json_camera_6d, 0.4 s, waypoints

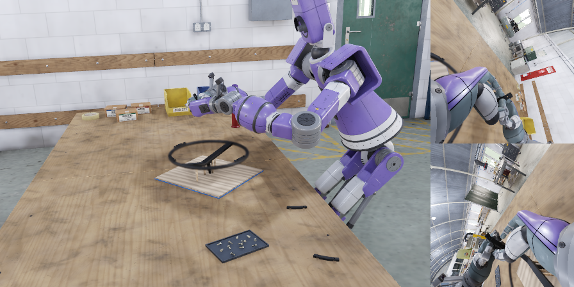R -67 -159 1673, 13 22 -97, -92 38 -4, 17, tips 15 24 124, 15 70 125, 7 43 74, -10 40 66. L -74 -172 1663, -14 -31 94, 90 -43 -1, 0, tips 18 -34 106, 19 -56 108, 7 -44 66, -10 -42 59. Base. Camera 646, -4 -95 -32
{"right": {"position": [-0.067, -0.159, 1.673], "rotation": [-0.360, -0.898, -0.252, -0.924, 0.381, -0.036], "gripper": 0.017, "thumb": [0.015, 0.024, 0.124], "index": [0.015, 0.070, 0.125], "middle": [0.007, 0.043, 0.074], "ring": [-0.010, 0.040, 0.066]}, "left": {"position": [-0.074, -0.172, 1.663], "rotation": [-0.404, -0.847, -0.346, 0.903, -0.429, -0.006], "gripper": 0.000, "thumb": [0.018, -0.034, 0.106], "index": [0.019, -0.056, 0.108], "middle": [0.007, -0.044, 0.066], "ring": [-0.010, -0.042, 0.059]}, "base": [0.000, 0.000, 0.000]}

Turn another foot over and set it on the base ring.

{"right": {"position": [-0.066, -0.157, 1.665], "rotation": [-0.361, -0.898, -0.253, -0.924, 0.381, -0.036], "gripper": 0.017, "thumb": [0.015, 0.025, 0.124], "index": [0.015, 0.070, 0.125], "middle": [0.007, 0.043, 0.074], "ring": [-0.010, 0.040, 0.066]}, "left": {"position": [-0.074, -0.172, 1.663], "rotation": [-0.404, -0.847, -0.346, 0.903, -0.429, -0.006], "gripper": 0.000, "thumb": [0.018, -0.038, 0.104], "index": [0.019, -0.052, 0.106], "middle": [0.007, -0.044, 0.066], "ring": [-0.010, -0.041, 0.059]}, "base": [0.000, 0.000, 0.000]}
